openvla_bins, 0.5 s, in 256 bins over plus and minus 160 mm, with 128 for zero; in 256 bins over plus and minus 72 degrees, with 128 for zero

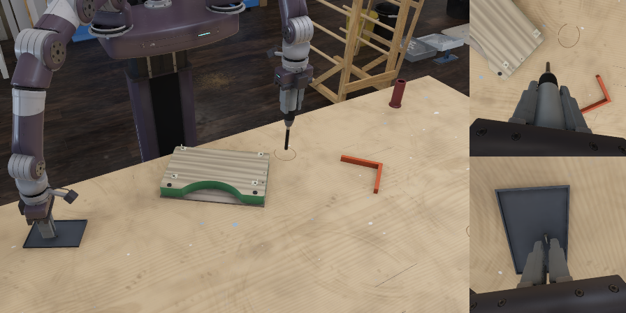R -498 198 1153, -4 79 61, 15 61 -78, 11. L 159 -143 1223, 0 78 63, 89 -29 36, 32. Base. Camera 899, -1 -78 -62

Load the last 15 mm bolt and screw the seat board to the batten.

126 128 128 128 130 130 28 128 128 128 128 128 128 60 128 128 128
